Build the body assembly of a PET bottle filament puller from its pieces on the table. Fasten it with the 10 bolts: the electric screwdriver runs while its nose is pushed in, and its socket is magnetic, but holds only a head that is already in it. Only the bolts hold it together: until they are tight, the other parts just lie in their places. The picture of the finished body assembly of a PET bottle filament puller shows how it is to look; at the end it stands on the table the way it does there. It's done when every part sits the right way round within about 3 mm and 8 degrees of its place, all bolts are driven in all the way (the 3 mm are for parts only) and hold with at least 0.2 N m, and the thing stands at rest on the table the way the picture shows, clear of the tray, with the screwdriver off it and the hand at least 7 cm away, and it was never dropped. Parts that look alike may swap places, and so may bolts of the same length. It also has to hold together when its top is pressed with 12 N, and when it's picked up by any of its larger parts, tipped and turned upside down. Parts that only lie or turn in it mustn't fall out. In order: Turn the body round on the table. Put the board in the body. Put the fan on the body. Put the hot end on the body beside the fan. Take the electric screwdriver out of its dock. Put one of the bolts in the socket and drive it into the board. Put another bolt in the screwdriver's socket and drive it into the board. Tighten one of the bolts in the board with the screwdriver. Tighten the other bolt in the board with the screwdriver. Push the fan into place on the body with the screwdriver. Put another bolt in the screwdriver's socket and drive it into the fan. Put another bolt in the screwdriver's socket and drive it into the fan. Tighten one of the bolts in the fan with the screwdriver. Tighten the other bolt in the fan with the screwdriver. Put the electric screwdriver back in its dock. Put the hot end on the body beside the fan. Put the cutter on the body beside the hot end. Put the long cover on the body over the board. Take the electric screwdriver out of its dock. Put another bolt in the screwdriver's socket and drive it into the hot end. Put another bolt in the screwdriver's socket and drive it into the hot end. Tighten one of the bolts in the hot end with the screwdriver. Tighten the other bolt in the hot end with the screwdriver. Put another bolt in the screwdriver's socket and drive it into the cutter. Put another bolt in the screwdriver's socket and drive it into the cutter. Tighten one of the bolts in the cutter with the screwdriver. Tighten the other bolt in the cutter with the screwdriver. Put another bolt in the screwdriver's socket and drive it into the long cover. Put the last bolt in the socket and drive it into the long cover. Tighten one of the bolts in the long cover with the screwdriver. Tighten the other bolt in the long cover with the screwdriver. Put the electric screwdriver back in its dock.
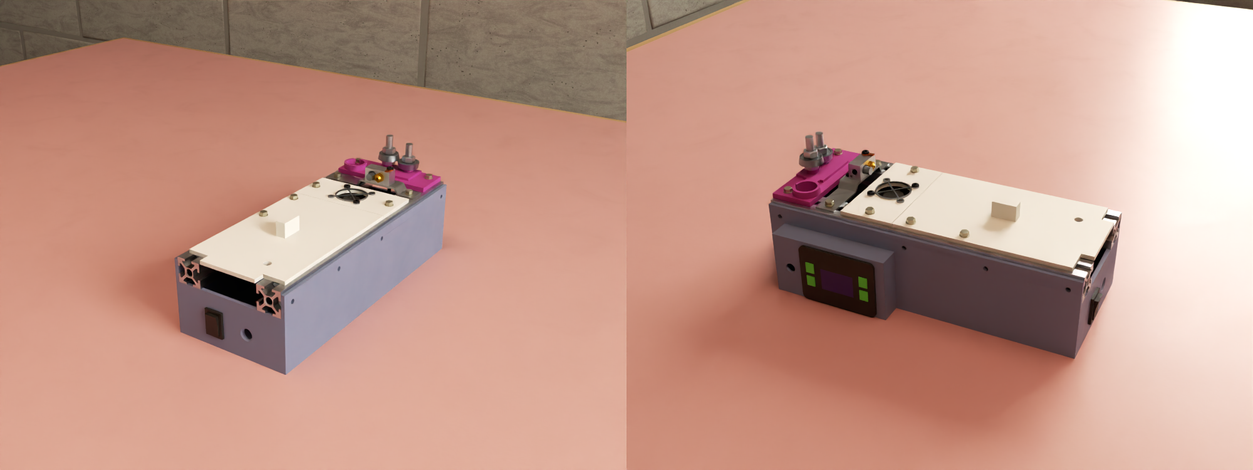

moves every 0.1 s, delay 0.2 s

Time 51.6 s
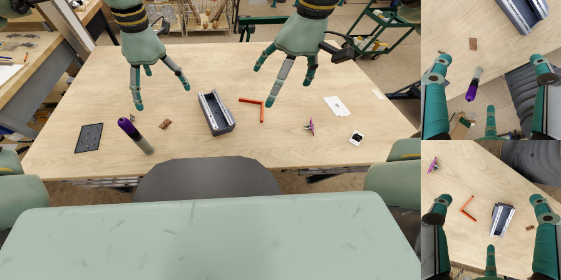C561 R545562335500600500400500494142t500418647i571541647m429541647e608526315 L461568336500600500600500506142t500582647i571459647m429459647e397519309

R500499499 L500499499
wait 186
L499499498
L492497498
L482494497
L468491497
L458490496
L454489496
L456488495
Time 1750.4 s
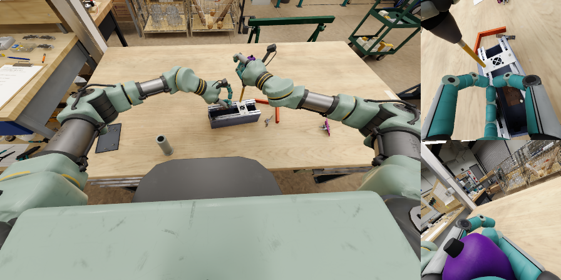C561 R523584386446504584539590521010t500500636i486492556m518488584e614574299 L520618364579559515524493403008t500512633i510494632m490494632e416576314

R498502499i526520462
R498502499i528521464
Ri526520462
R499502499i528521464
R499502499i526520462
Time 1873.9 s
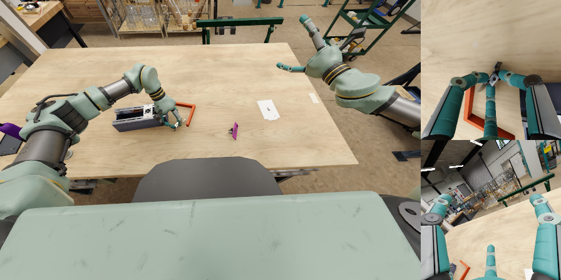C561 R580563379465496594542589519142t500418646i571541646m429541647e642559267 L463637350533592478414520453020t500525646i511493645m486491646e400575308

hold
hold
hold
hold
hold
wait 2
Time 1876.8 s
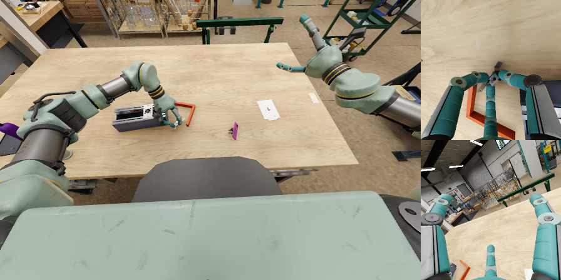C561 R580563379465496594542589519142t500418646i571541646m429541647e642559267 L463635350533592478414520453020t500525646i511493645m486491646e400574308

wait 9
L500496499
L500489499
L499480499500499500500
L498469499500498502500
L496463500499497505500
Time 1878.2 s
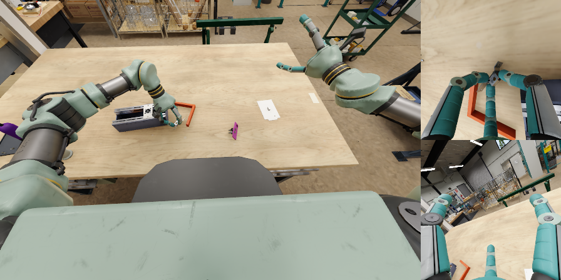C561 R580563379465496594542589519142t500418646i571541646m429541647e642559267 L463632350533592478414520453020t500525646i511493645m486491646e399573308

L493463502499494510500
L490469504499491515500
L489475505499490518500
L488479506500489519500
L487482505500489519500
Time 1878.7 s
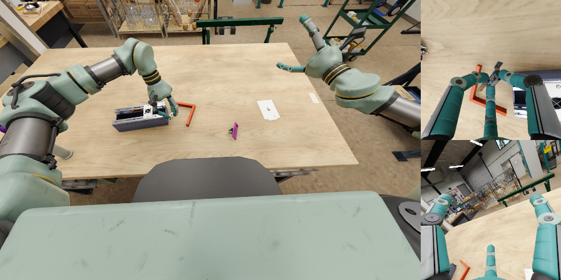C561 R580563379465496594542589519142t500418646i571541646m429541647e642559268 L460618352522596480417507445020t500525646i511493645m486491646e399563311

L486485504501488519500
L486487504502488519500
L487489504503488519500
L488491505503489519500
L488493505504489519500
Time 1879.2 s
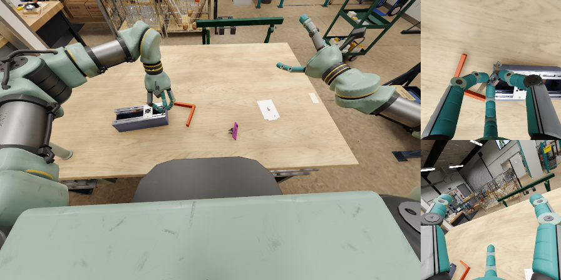C561 R579563379465496594542589519142t500418646i571541646m429541647e642559267 L453611355493598483431483429020t500525646i511493645m486491646e406550316

L487495505504489519500
L487497504505489519500
L487499504506489519500
L487502504507489518500
L487504504507489518500
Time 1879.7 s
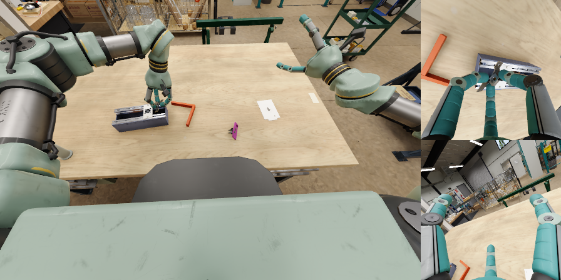C561 R579563379465496594542589519142t500418646i571541646m429541647e642559267 L447609357470594486450472418020t500525646i511493645m486491646e412544319

L488507504507490517500
L490510503507491516500
L491512502506493513500m501503499
L494515500504496508500
L496514499502498504500
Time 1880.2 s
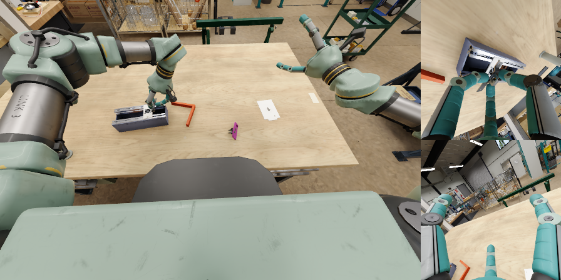C561 R579563379465496594542589519142t500418646i571541646m429541647e642559267 L441613360446583489473471408020t500525646i511493645m487491646e421544322

L498509499
L499504499
hold
hold
hold
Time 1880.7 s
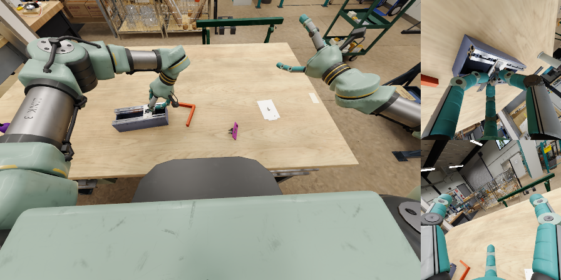C561 R579563379465496594542589519142t500418646i571541646m429541647e642559267 L440617360443581490476471407020t500525646i511493645m486491646e422547322

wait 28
L499502500501499502500
L498506501502498504500
L498510501502497504500
L498511501501498503500
L499510500
L499508499
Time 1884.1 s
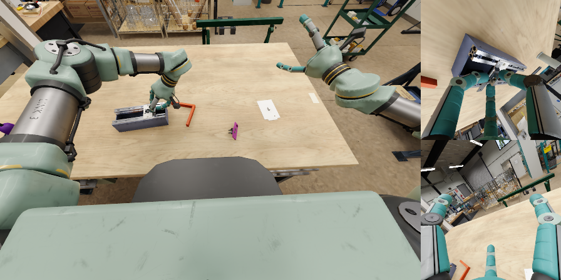C561 R579563379465496594542589519142t500418646i571541646m429541647e642559267 L440620361440579490480472406020t500525646i511493645m486491646e425549323

L498505499
hold
L499500498
hold
hold
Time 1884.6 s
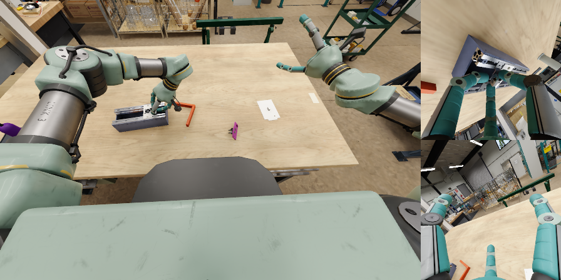C561 R579563379465496594542589519142t500418646i571541646m429541647e642559267 L440623361439579489480472406020t500525646i511493645m486492646e426551323

L499499499
hold
Lm502502499
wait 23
L500499499500501500500
hold
L500499499500502500500
L500499499
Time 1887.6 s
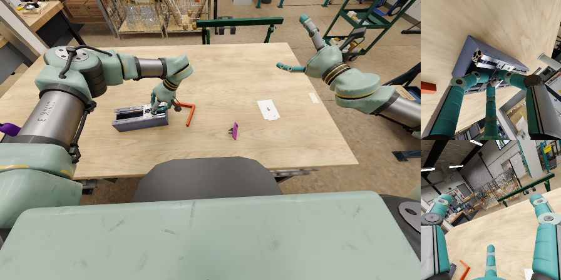C561 R579563379465496594542589519142t500418646i571541646m429541647e642559267 L440623361439579489480472406020t500525646i511493645m486492646e426551323

hold
hold
hold
hold
hold
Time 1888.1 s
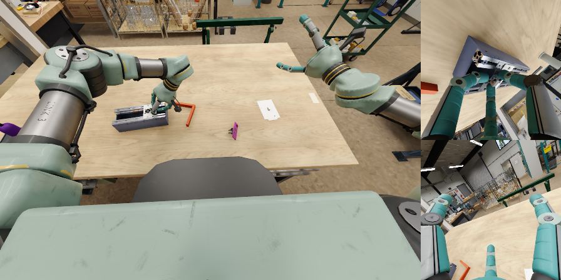C561 R579563379465496594542589519142t500418646i571541646m429541647e642559267 L440623361439579490478472407020t500525646i511493645m486492646e426551323

Lm502501499
Lt500498499
hold
Lm502502499
Li499501500
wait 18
L499498499t500499500m500501500
Lt500501500i501499500m499499500
Lt500502500i502499500m498499500
L499498498t500502500
hold
L499498499t500502500i503498500m497499500
Lt500500499
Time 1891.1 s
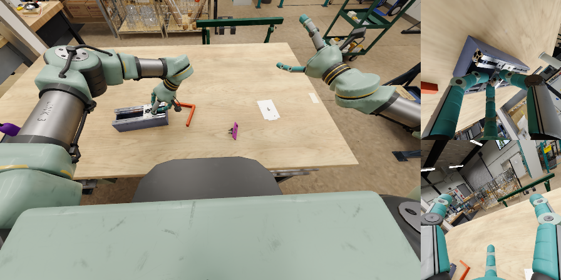C561 R579563379465496594542589519142t500418646i571541646m429541647e642559267 L440623361439579490478472407023t500527646i512493645m485490646e426551323

L500496500t500498500i506496500m495497500
L500491499i508495501m495497500
L500484498t500499501
L499477498
L499475498i502499501m499500501
L498477499
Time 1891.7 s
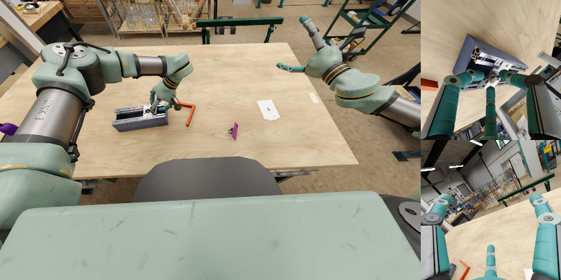C561 R579563379465496594542589519142t500418646i571541646m429541647e642559267 L440620361439579491478472407033t500525646i520488646m479487646e426549323

L498483499
L498490499i501500500
hold
hold
hold
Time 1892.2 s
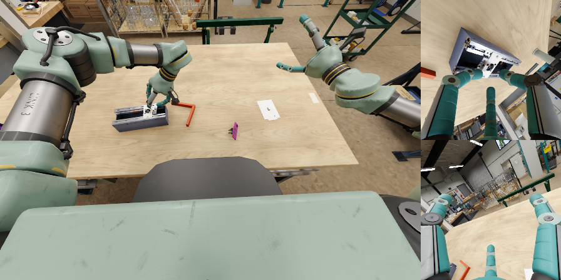C561 R579563379465496594542589519142t500418646i571541646m429541647e642559267 L440612361439579491478472407035t500526647i522487647m478487647e424543323

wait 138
L499494498
L499485498
L499479498
L499480499
L499485499
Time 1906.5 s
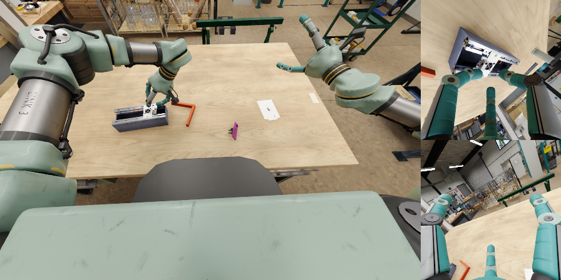C561 R579563379465496594542589519142t500418646i571541646m429541647e642559267 L440610361439579490478472407035t500526647i523487647m478487647e424541323

hold
hold
hold
hold
hold
hold
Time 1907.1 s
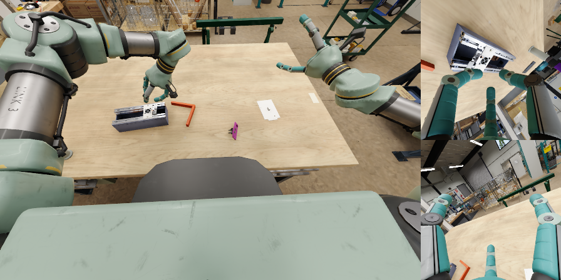C561 R579563379465496594542589519142t500418646i571541646m429541647e642559267 L440604361439579490478472407035t500526647i523487647m478487647e424537322

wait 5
B500496500
B502485500
B503473500
B504468500
B503472500
B502485500
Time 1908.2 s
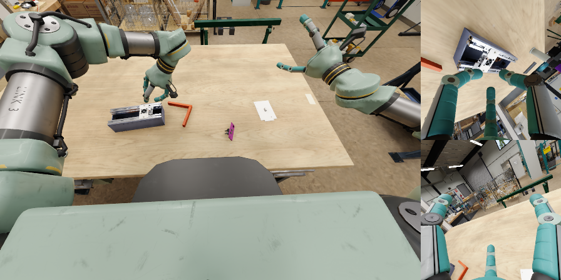C561 R579564380465497593542588519142t500418646i571541646m429541647e642561269 L440606361440579490479472406035t500526647i523487647m478487647e424538322

hold
hold
hold
hold
hold
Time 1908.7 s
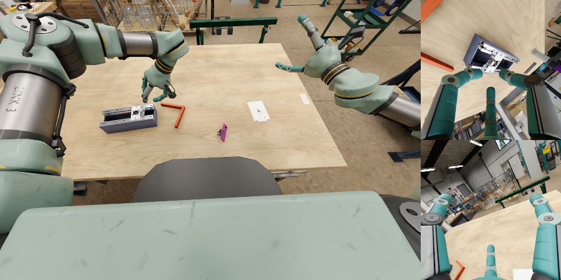C561 R577565379465496594543588519142t500418646i571541646m429541647e641562267 L438607361439579491478472407035t500526647i523487647m478487647e422539323

hold
hold
hold
L496499498
hold
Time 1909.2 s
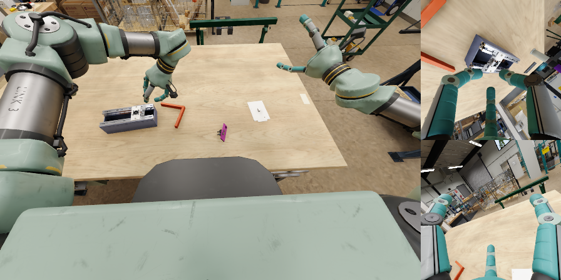C561 R579566379466496594542589519142t500418646i571541646m429541647e641562267 L439606361439579491478472407035t500526647i523487647m478487647e423539323

hold
hold
hold
hold
hold
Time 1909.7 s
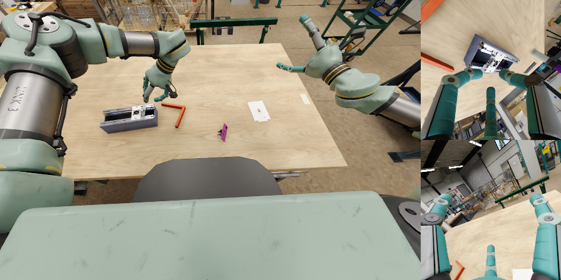C561 R580566379466496594542589519142t500418646i571541646m429541647e641562267 L440606361439579491478472407035t500526647i523487647m478487647e424539323

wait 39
Lt500501500m499500500
L501500499498504499500t500504500i503498500m496498500
L503502499494509497500t500501500i500499500m499500500
L506505498489517495500t500508500i507496500m493496500
L509507497484524493500t500504500i504498500m497498500
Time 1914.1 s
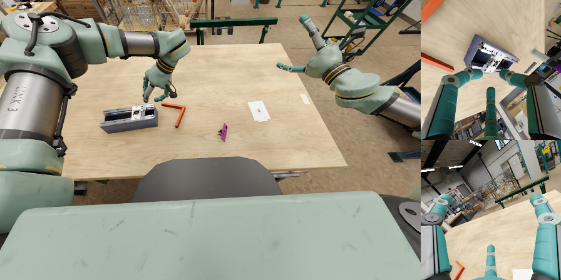C561 R579566379466496594542589519142t500418646i571541646m429541647e641562267 L440607361439579491476471407037t500527647i523487647m477487647e424539323

L512509497481531492500t500508500i508496500m493495500
L514510496479535491500t500504500i504498500m496498500
L514510496479537490500t500507500i507496500m493496500
L515509496479537490500t500508500i507496500m493496500
L515509496479538490500t500506500
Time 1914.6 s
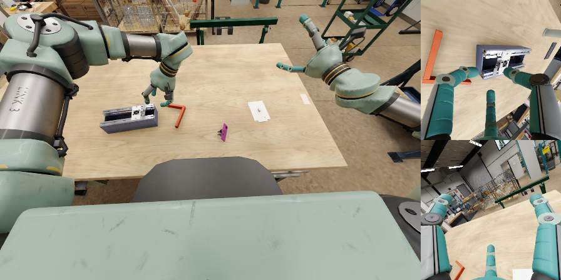C561 R579566379466496594542589519142t500418646i571541646m429541647e641562267 L445610361444583494441455433054t500535647i530483647m470483647e424540323

L515509495480538491500
L515509495481539491500
L516509495481539490500
L516508496482540490500
L517508496483540490500
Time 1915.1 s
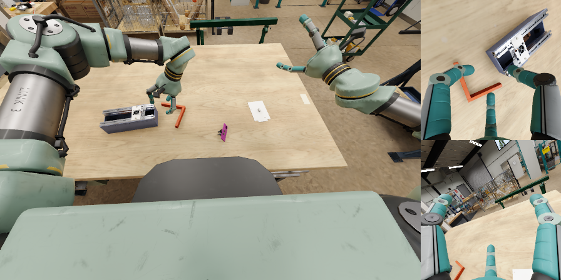C561 R579566379466496594542589519142t500418646i571541646m429541647e641562267 L452615359454589496412453495069t500543647i537479647m463479647e424540323

L517507495484540491500
L517507494485541491500
L517507494486541490500
L517507494487541490500
L517506494488541490500
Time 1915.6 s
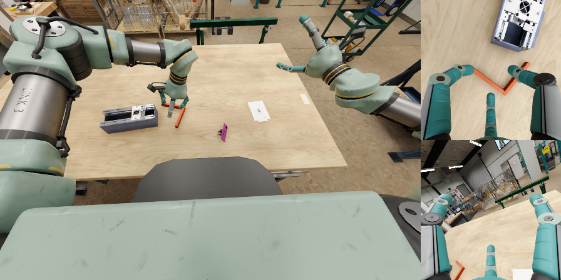C561 R579566379466496594542589519142t500418646i571541646m429541647e641562267 L461620357465593497425473560069t500543647i537479647m463479647e425541324

L518505494489542490500
L518504494490543490500
L518504494491543490500
L518504494492543490500
L518503493493542490500
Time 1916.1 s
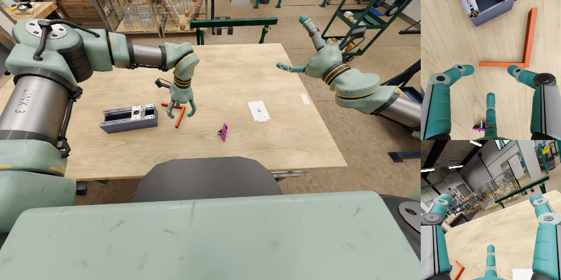C561 R579566379466496594542589519142t500418646i571541646m429541647e641562267 L470623355478597497477497597069t500543647i537479647m463479647e425542324

L518503493494543490500
L519502493495543490500
L519502492496543489500
L519501492497543489500
L518500492499543489500
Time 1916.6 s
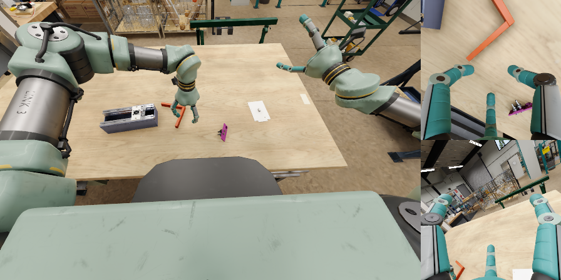C561 R579566379466496594542589519142t500418646i571541646m429541647e641562267 L479625352491600497544507590069t500543647i537479647m463479647e424543324

L518499493500543489500
L518498493501543489500
L518498492502543489500
L518497492503543488500
L518496492504543488500
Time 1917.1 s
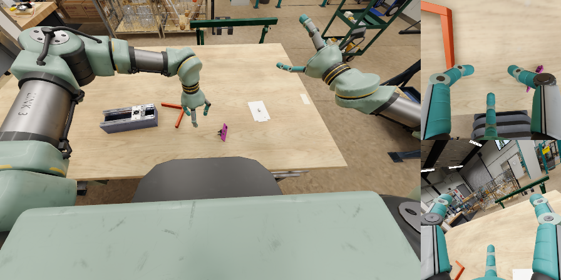C561 R579566379466496594542589519142t500418646i571541646m429541647e641562267 L489626349507600495594495535069t500543647i537479647m463479647e424545324

L518496492506543488500
L518496491507543488500
L518495491508542488500
L518494491509541488500
L517493492511541487500
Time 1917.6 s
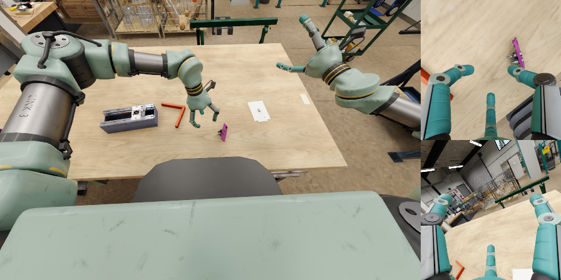C561 R579566379466496594542589519142t500418646i571541646m429541647e641562267 L497625346520598494594479474069t500543647i537479647m463479647e423547323

L517492492512541487500
L516492492512538488500
L514492493512534489500
L511493494510527491500
L508494496507520493500
